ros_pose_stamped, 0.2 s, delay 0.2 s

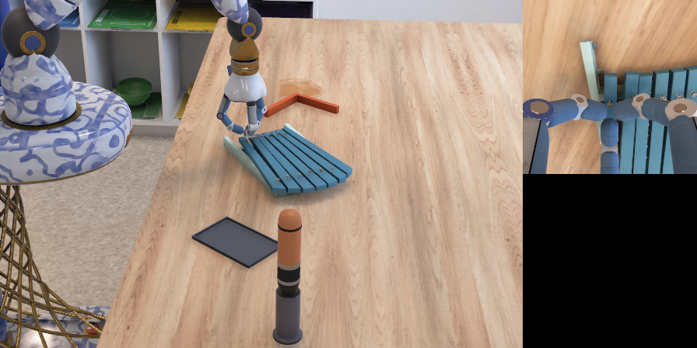R 460 150 57, 0 0 -100, 99 -11 0, 9, tips 0 -12 132, 11 6 133, -11 6 132. Base. Camera 632 -1567 903, -7 87 -48, 100 8 0
pose: {position: {x: 0.4600, y: 0.1497, z: 0.0566}, orientation: {x: -0.743, y: -0.669, z: 0.001, w: 0.000}}
gripper: {position: 0.0088}
thumb: {thumb_x: 0.0000, thumb_y: -0.0123, thumb_z: 0.1325}
index: {index_x: 0.0110, index_y: 0.0062, index_z: 0.1328}
middle: {middle_x: -0.0108, middle_y: 0.0058, middle_z: 0.1323}
base: {forward: 0.0000, left: 0.0000, turn_left: 0.000}

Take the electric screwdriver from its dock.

pose: {position: {x: 0.4604, y: 0.1492, z: 0.0851}, orientation: {x: -0.743, y: -0.669, z: 0.001, w: 0.000}}
gripper: {position: 0.0090}
thumb: {thumb_x: 0.0000, thumb_y: -0.0116, thumb_z: 0.1324}
index: {index_x: 0.0111, index_y: 0.0058, index_z: 0.1327}
middle: {middle_x: -0.0100, middle_y: 0.0054, middle_z: 0.1323}
base: {forward: -0.0001, left: 0.0001, turn_left: 0.000}
